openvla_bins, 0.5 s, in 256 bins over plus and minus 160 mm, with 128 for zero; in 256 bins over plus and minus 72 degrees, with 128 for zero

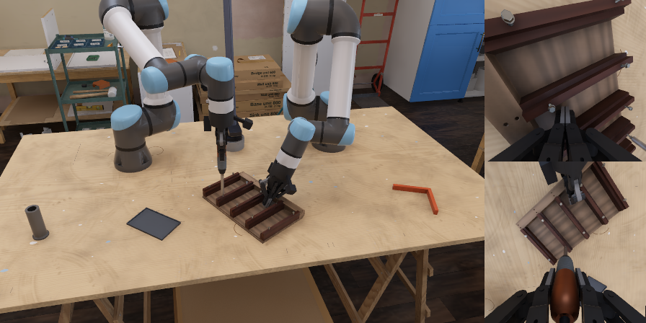R -64 -32 1257, 0 84 54, 3 54 -84, 30. L 87 132 1341, -38 85 36, -85 -17 -50, 0. Camera 1615, 1 -85 -53

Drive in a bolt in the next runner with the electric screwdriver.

128 130 129 128 128 128 60 128 128 128 128 128 128 0
